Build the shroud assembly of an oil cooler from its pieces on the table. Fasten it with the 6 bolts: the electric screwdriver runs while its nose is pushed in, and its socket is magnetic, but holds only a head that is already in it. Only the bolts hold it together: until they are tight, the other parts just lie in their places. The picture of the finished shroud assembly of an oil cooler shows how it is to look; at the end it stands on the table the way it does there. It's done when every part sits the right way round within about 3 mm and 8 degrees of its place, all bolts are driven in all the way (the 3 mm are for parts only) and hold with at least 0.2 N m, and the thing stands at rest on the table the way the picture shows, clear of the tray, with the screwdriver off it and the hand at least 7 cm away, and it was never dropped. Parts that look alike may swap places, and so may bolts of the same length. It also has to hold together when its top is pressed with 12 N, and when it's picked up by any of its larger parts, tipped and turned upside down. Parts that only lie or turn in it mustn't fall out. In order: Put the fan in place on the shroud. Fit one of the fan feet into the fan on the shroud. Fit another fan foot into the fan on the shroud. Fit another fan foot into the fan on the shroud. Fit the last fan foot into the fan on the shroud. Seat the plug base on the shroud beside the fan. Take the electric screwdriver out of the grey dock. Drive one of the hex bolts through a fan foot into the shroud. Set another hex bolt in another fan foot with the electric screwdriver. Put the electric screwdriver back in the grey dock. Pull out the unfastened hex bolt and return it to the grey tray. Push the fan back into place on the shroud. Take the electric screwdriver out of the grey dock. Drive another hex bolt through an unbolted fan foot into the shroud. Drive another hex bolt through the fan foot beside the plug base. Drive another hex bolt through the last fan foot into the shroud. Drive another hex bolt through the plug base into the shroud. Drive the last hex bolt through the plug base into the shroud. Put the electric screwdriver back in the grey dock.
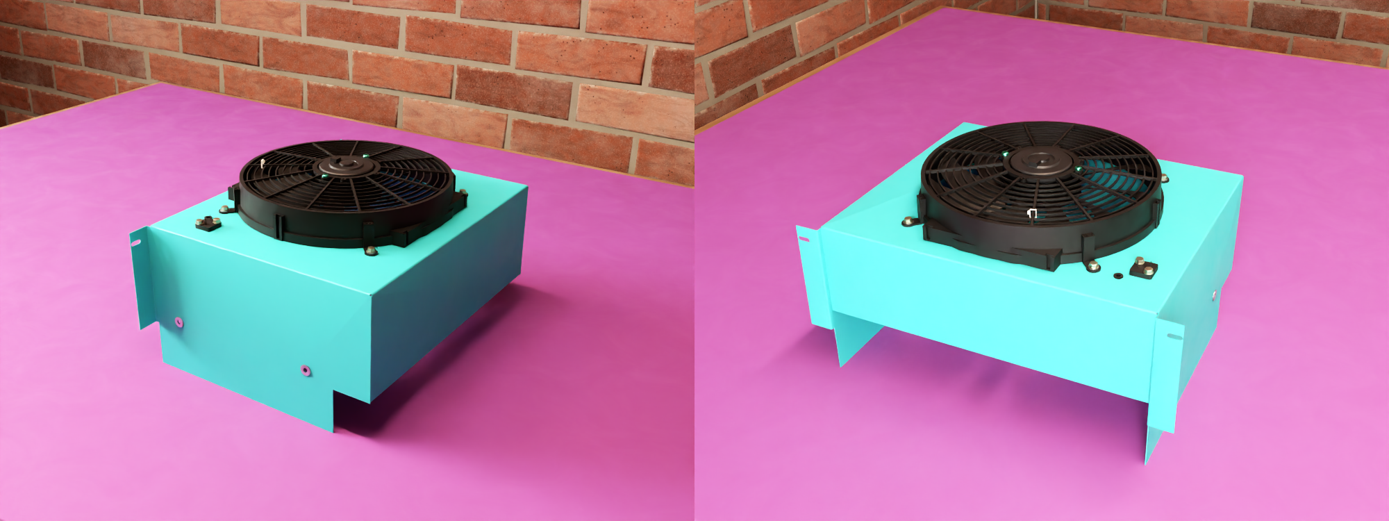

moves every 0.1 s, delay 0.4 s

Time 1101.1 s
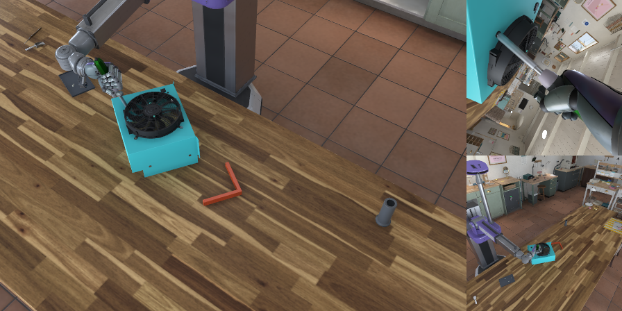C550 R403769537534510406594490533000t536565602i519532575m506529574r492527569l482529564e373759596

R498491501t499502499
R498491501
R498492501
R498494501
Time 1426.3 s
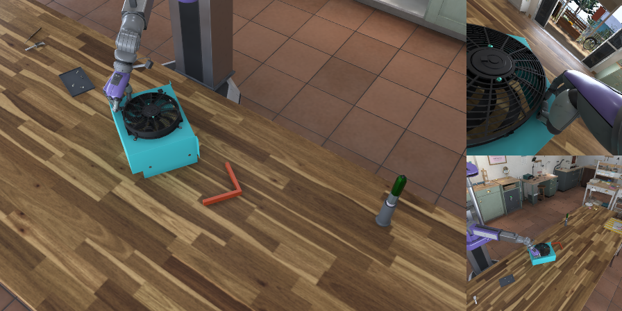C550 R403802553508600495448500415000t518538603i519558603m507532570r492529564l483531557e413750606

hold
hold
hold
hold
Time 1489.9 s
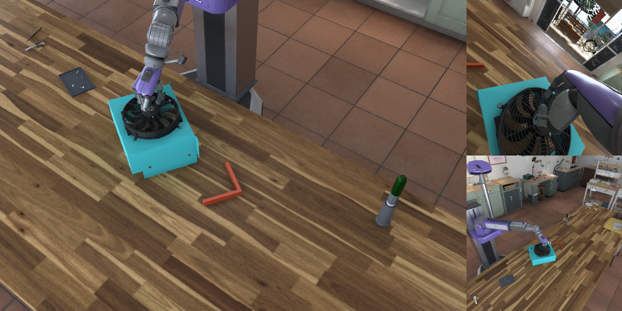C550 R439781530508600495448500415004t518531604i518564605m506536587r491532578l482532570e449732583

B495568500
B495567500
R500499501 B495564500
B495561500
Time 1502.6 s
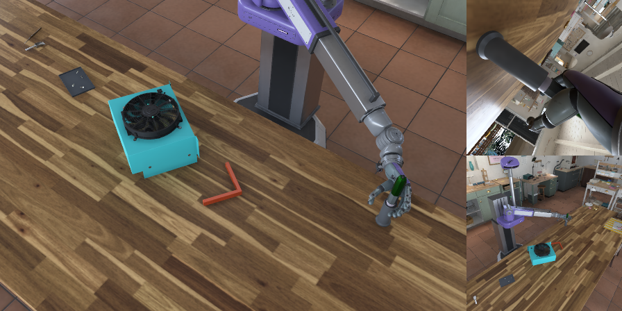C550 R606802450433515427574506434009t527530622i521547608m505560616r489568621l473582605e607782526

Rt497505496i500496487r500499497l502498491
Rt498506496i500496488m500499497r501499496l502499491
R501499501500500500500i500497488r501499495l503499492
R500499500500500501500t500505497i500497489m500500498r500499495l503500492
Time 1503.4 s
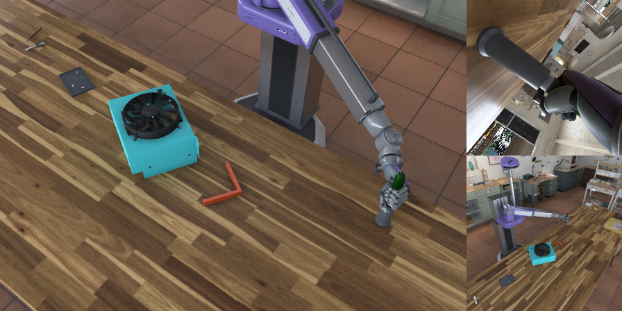C550 R605802448433514427574507433000t535562603i519532575m505528573r492526569l481529567e607783525

hold
Rr499500499l503501491
Rr499500500
Rl502501491
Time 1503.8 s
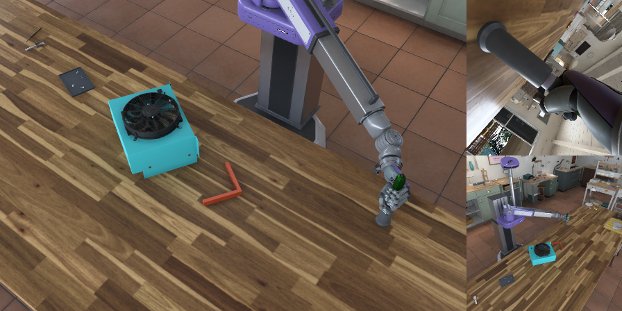C550 R604802447433511427574509434000t536563603i519532573m505529574r492526567l482528565e606783524

Ri501498493
Ri500499497r498500501
R499497501i500499499l502501491
R499492501i500499500
R499484500i500500499r499500502
R500475501i500500499
R500468501
R500464500r500500501l502501490
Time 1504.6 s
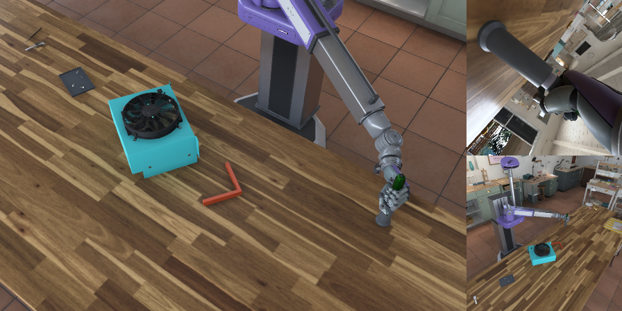C550 R604801447433511427574509433000t536563603i519532574m505529574r491526567l481528565e606782524

R499460500
R499456501
R500458501t499502499l502501490
R500465501
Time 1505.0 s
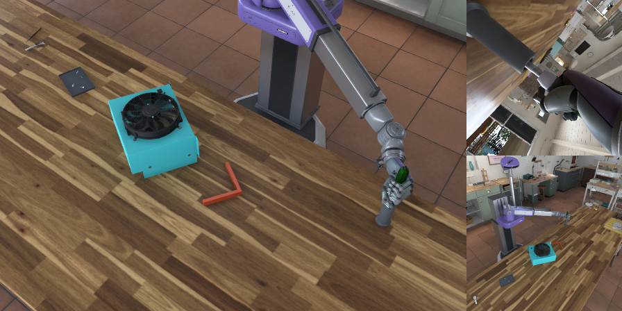C550 R604789447433511427574509433000t535563603i519532575m505529574r491526568l481528565e606772524

R500477501
R499488501
R499496501
hold
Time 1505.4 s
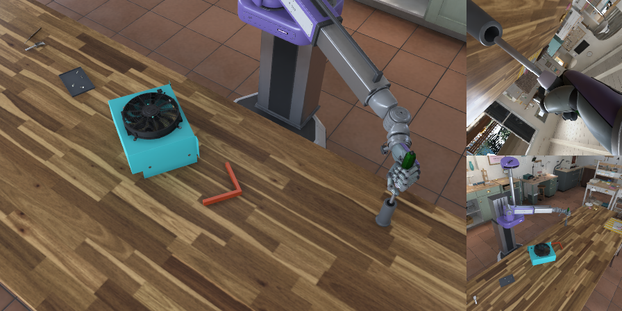C550 R604773447433511427574509433000t535564603i519532575m505529574r492526568l481529565e606758525

Rl502502490
hold
hold
hold
Rl503501490
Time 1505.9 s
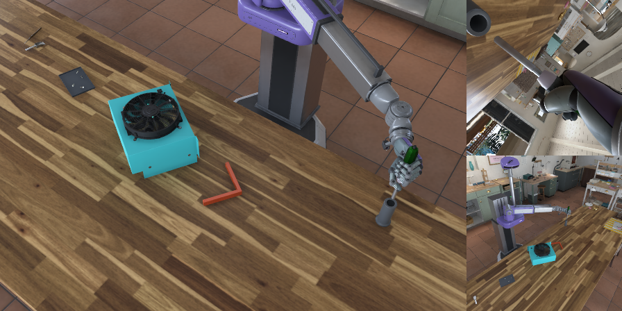C550 R604771447433511427574509433000t535564603i519532575m505529574r492526568l481529565e606756525

hold
Rl502501490
hold
hold
hold
hold
Rl502501491
hold
hold
hold
hold
hold
hold
hold
hold
Rl501501491
hold
hold
hold
hold
hold
hold
hold
hold
hold
hold
Rl501501491
hold
hold
hold
hold
hold
hold
hold
hold
hold
hold
hold
hold
hold
hold
hold
hold
hold
hold
hold
Rl501501490
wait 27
Rl500501490
hold
hold
hold
hold
hold
hold
hold
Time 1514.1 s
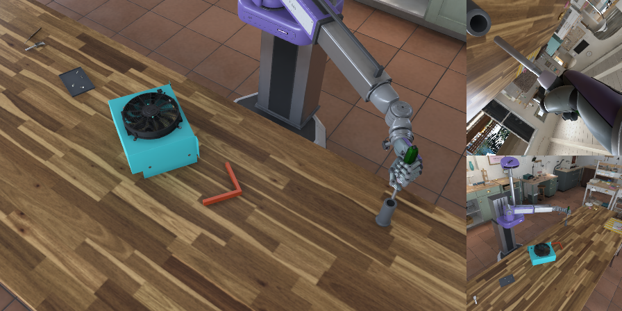C550 R604771447433511427574509433000t535564603i519532575m505529574r492526569l481529564e606756525

hold
hold
hold
hold
Rl501501489
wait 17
Rl501501490
hold
hold
hold
hold
hold
hold
hold
hold
R499498501500499500500
R498497502500497504500
R495495504501494508500
R491493507501491511500
R486493509500489514500
R482493512500489515500
R480494514500490516500
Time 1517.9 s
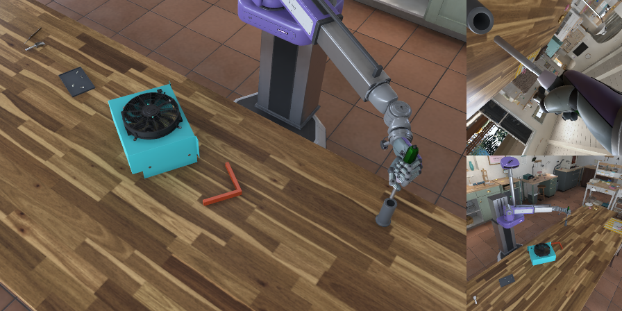C550 R603770448435507424576514437000t535564603i519532575m505529574r492526569l481529564e604756526

R478495515499490515500
R476496516499490515500
R473496518499490516500
R471495519498490516500
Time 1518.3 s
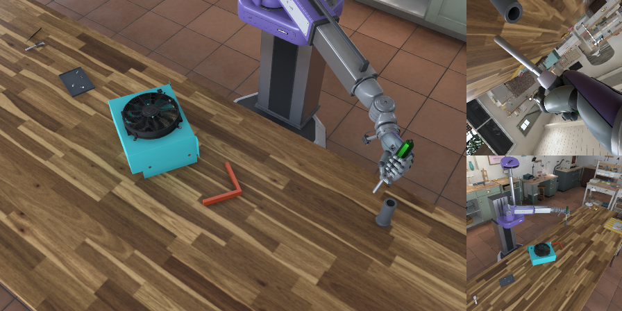C550 R597767452448494415580531449000t535564603i519532575m505529574r492526569l481529564e593755532

R470496519497490516500
R470496520497490516500
R469497520497491515500
R468498521496491515500
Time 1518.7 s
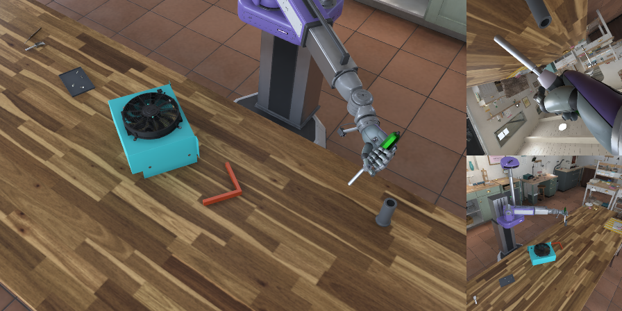C550 R587765459464481409577549460000t535564603i519532575m505529574r492526569l481529564e578755540

R468499521496491516500
R467499521495491516500
R467499521494491515500
R466499521494491515500
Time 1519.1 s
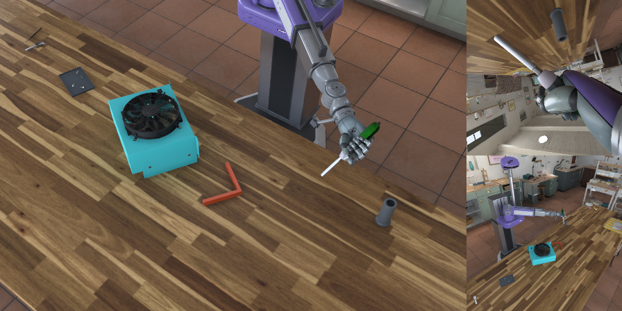C550 R576764467483470406570564467000t535564603i519532575m505529574r492526569l481529564e562755548

R465498521494492516500
R466497521493492516500
R465497522493492516500
R465497521493492515500
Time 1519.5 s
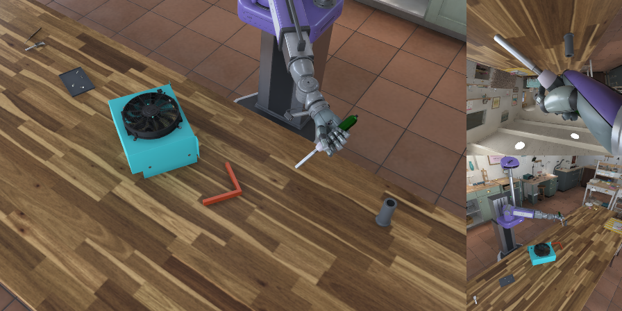C550 R563763476504461408557576470000t535564603i519532575m505529574r492526569l481529564e546756556

R465497520492492515500
R465497520491492515500l501500491
R466498521492492514500
R468498520492492514500
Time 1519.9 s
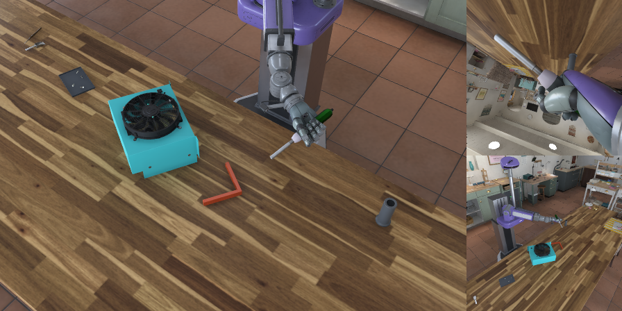C550 R550762485524455414543584467000t535564603i519532575m505529574r492526569l481529564e530756564

R473498517493494512500
R480498512495496508500
R490498507498498504500
R497499502
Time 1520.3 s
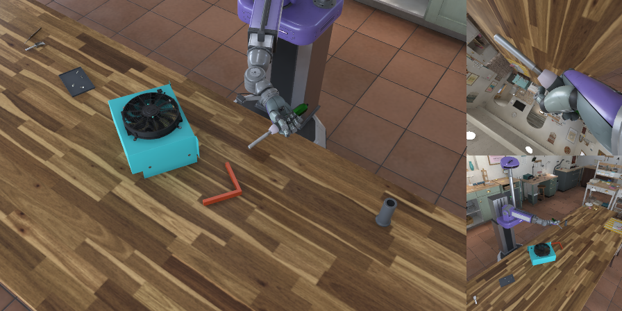C550 R536762495544452424529588461000t535564603i519532575m505529574r492526569l481528564e514757569

R499499500500500501500
hold
R499498501
R500498501
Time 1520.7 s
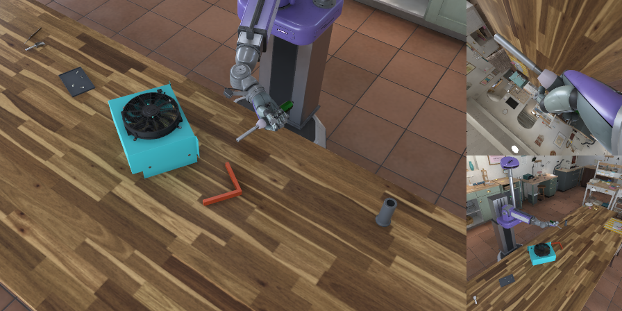C550 R532762498550452428523588458000t535564603i519532575m505529574r492526569l481528564e509757571

hold
R501498501 B500499500
R501498500
R502499500l502501492 B500498500
R503499499 B500497500
R502498499 B500496500
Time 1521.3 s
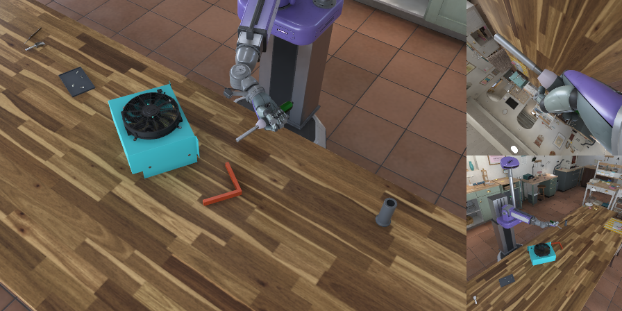C550 R531762498551452428523588458000t535564603i519532575m505529574r492526569l481528564e509757571

R503498499 B500496500
R504499499 B500495500
R504499498 B500495500
R504498497 B500494500
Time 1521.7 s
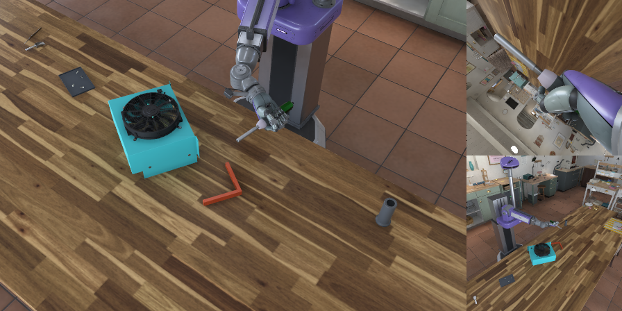C550 R532762498551452428523588458000t535564603i519532575m505529574r492526569l481529564e509757571

R505498497 B500494500
R505498497 B500493500
R506499497 B500493500
R506499497 B500492500
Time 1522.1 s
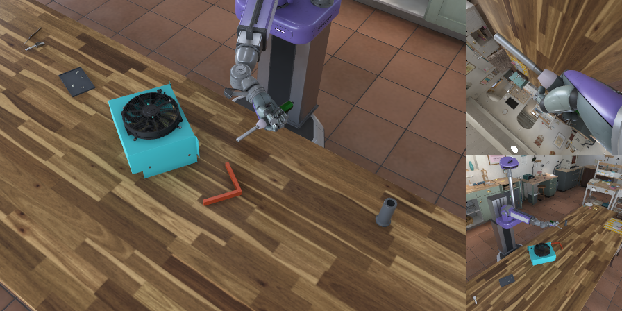C550 R532762498551452428523588458000t535564603i519532575m505529574r492526569l481529564e508757571

R507499496 B500491500
R507498496l502500493 B501491500
R507498496 B501491500
R508499494r500500499 B500490500
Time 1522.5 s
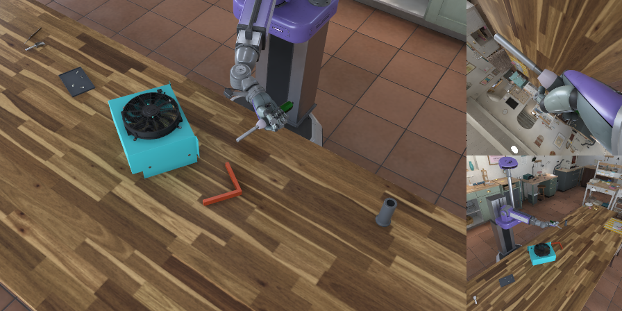C550 R532762498551452428523588458000t535564603i519532575m505529574r492526569l481529564e508757572

R509498495 B500489500
R509498495 B500489500
R509498494 B500488500
R510498494 B500488500
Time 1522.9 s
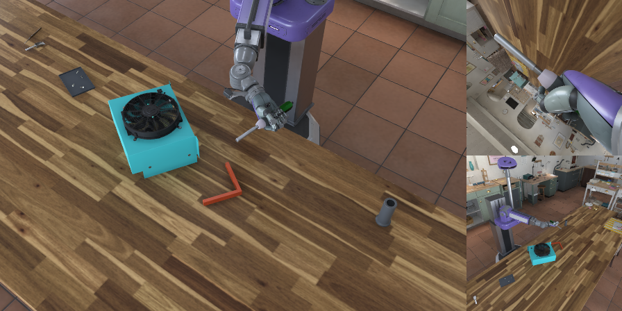C550 R531762498551452428523588458000t535564603i519532575m505529574r492526569l481528564e507757571

R510498494l501501492 B500488500
R511499493 B500487500
R511498493 B500486500
R510498494 B500486500
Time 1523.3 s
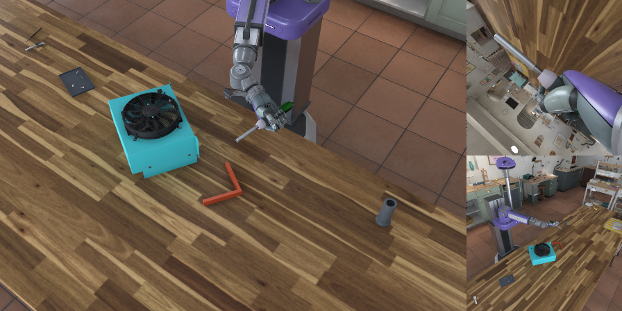C550 R531762498551452428523588458000t535564603i519532575m505529574r492526569l481528564e506757572

R512498493l502501493 B500486500
R512498493 B500486500
R512499492 B500486500
R512499492 B501485500
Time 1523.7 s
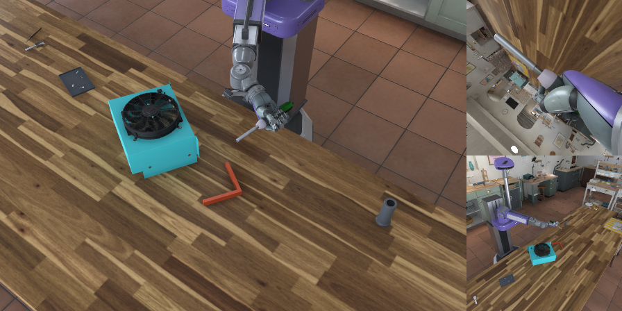C550 R531762498551452428523588458000t535564603i519532575m505529574r492526569l481528564e505757572

R512498492 B501484500
R512498492 B500484500
R513498492 B500484500
R514498492 B500484500
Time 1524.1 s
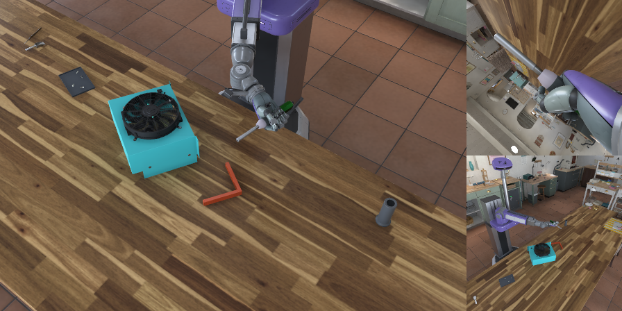C550 R532762498551452428523588458000t535564603i519532575m505529574r492526569l481529564e504757572

R513498491 B500484500
R514499491 B500483500
R514499491 B500483500
R513498492 B500483500
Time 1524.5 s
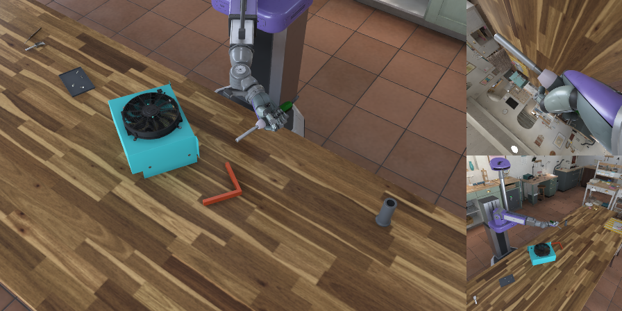C550 R531762498551452428523588458000t535564603i519532575m505529574r492526569l481529564e503757572

R514498491 B500483500
R514499491 B500482500
R514499491 B501482500
R514498491 B501483500
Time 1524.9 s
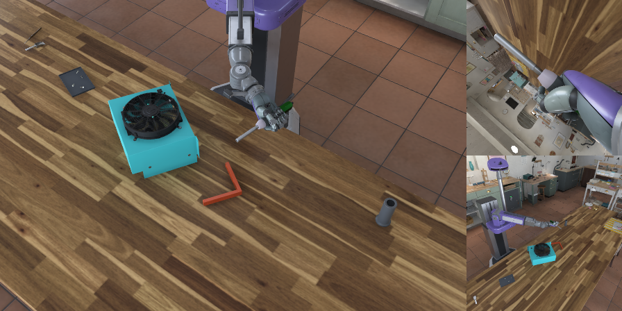C550 R531762498551452428523588458000t535564603i519532575m505529574r492526569l481529564e502757572

R514498491 B500483500
R515499491 B500482500
R515498491 B500482500
R513498491 B500483499
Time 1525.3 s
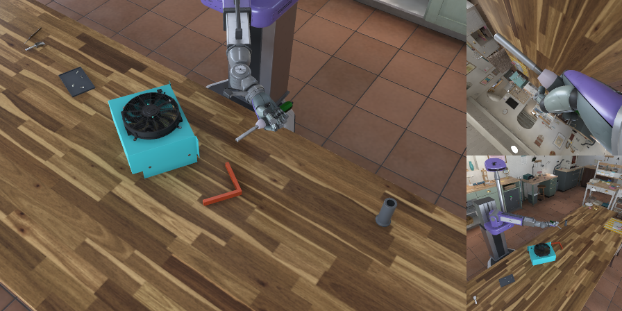C550 R531762498551452428523587457000t535564603i519532575m505529574r492526569l481529564e501757572

R515499491 B500483499
R515499491 B500482500
R514498491 B500482500
R513498491 B501482500
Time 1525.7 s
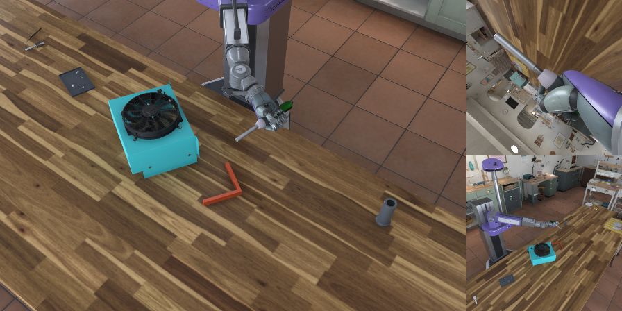C550 R531761498551452428523587458000t535564603i519532575m505529574r492526569l481529564e500757572

R514498491 B501483500
R514498490 B500483500
R514498491 B500483500
R514498492 B500483500
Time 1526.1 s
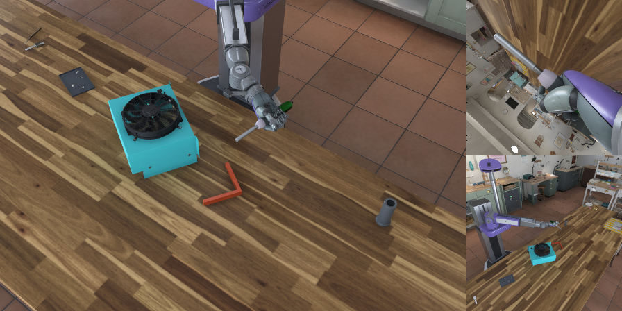C550 R531762498550452428523588457000t535564603i519532575m505529574r492526569l481529564e498758572

R514499491 B500483500
R514498491 B500483500
R513498492 B500484500
R512498492 B500484500
